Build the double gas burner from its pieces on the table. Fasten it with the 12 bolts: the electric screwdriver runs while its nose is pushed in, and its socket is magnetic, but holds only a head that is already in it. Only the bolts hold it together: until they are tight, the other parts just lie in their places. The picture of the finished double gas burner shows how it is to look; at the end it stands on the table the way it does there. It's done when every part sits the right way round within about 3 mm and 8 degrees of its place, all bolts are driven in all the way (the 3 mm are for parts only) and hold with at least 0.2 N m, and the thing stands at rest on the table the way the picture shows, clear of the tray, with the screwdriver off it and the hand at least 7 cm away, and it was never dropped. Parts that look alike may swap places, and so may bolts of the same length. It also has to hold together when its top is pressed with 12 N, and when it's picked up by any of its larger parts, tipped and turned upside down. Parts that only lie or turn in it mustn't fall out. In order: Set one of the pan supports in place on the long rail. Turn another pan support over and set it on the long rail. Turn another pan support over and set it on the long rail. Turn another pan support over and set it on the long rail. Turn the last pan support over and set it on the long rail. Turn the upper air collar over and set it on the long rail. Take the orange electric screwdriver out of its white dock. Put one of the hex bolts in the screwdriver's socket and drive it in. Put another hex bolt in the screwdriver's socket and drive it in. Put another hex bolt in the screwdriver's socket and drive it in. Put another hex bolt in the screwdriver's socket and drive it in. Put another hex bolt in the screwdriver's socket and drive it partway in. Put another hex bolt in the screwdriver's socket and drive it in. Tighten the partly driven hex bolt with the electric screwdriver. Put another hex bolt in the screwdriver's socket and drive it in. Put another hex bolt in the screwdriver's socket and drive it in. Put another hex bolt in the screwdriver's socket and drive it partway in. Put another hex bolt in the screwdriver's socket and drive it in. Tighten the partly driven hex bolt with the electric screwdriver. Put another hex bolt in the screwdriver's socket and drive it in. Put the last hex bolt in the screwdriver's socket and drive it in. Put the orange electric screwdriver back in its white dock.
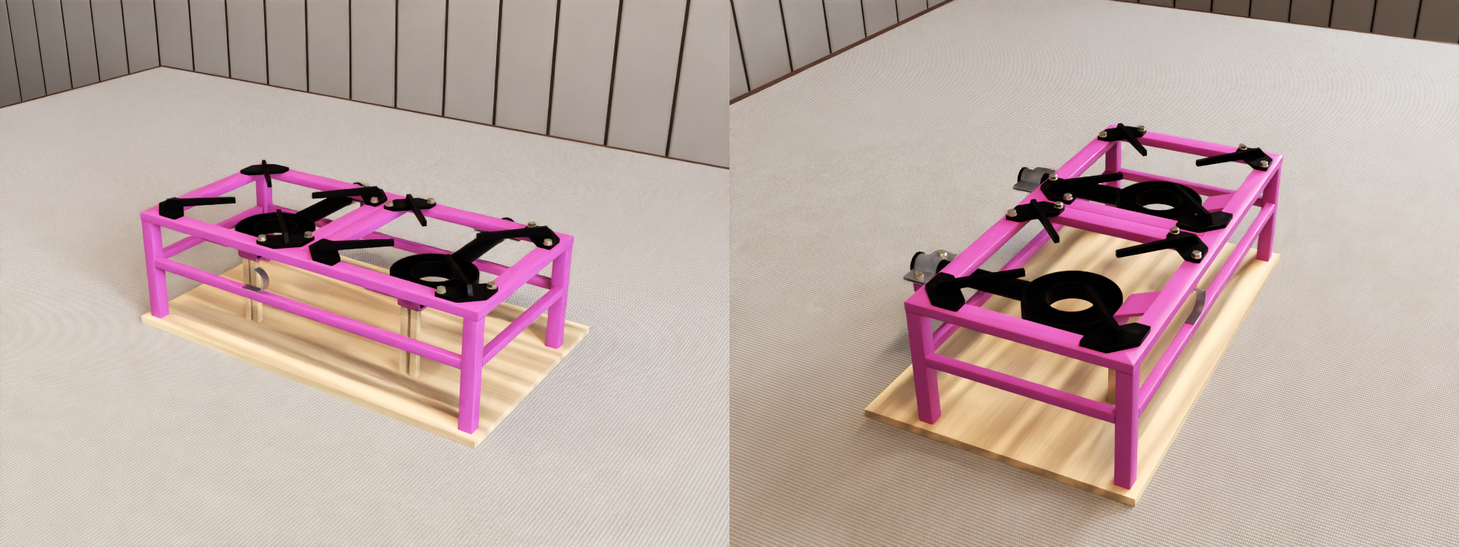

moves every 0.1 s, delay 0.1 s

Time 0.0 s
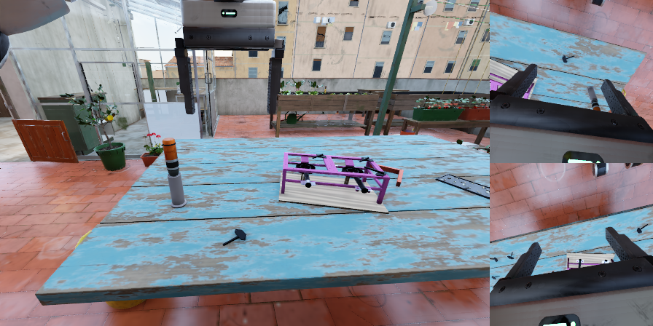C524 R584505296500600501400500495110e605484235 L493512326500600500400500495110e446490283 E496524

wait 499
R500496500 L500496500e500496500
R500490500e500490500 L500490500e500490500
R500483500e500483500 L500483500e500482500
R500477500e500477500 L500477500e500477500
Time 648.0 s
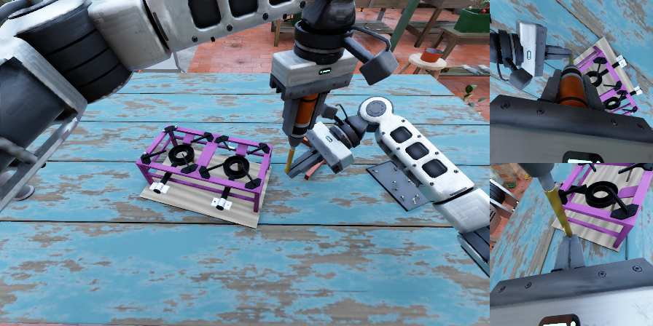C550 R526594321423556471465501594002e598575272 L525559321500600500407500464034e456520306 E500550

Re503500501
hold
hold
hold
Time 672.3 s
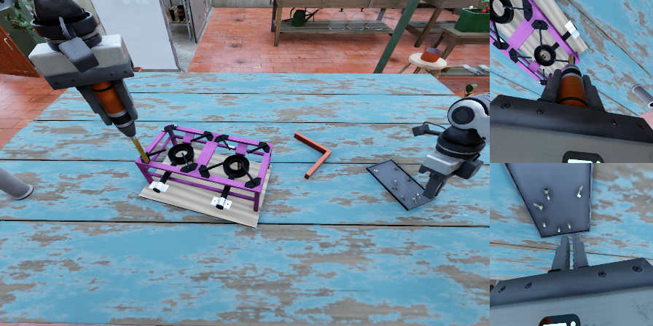C550 R617608315513596475590499544007e624548258 L442558327500600500407501464034e389521281 E500550

hold
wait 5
L499504500
hold
hold
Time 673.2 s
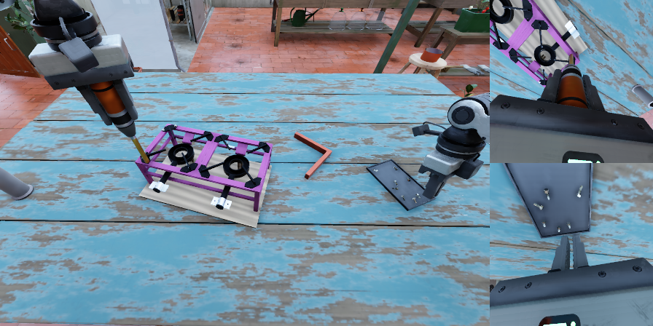C550 R617608315513596475590499544007e624548258 L442558327500600500407501464034e388521281 E500550

hold
hold
hold
hold
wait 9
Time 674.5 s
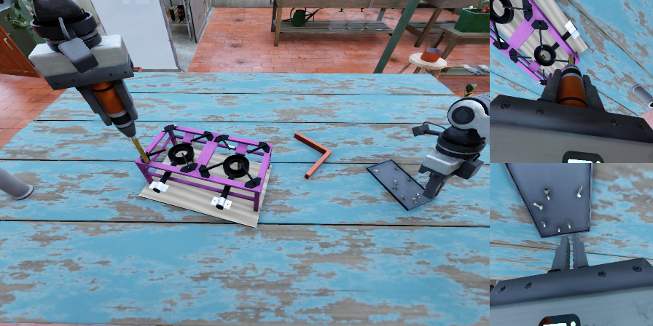C550 R617608315513596475590499544007e624548258 L442558327501600501407501464034e388521281 E500550

hold
hold
hold
hold
hold
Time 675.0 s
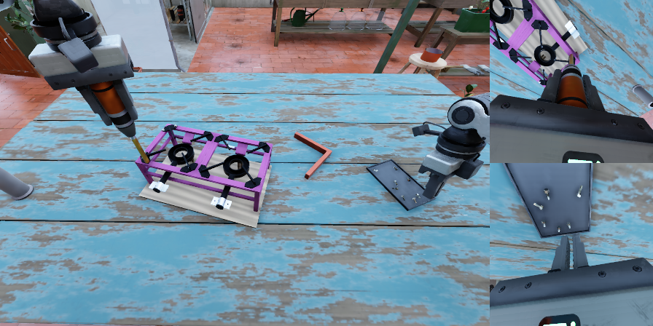C550 R617608315513596475590499544007e624548258 L442558327501600501407501464034e388521281 E500550

hold
hold
hold
hold
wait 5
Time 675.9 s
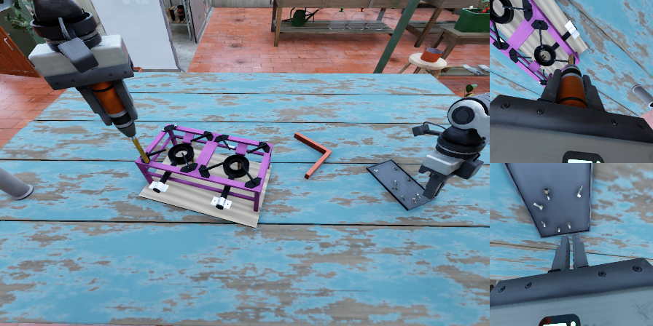C550 R617608315513596475590499544007e624548258 L442558327501600501407501464034e388521281 E500550

hold
hold
hold
hold
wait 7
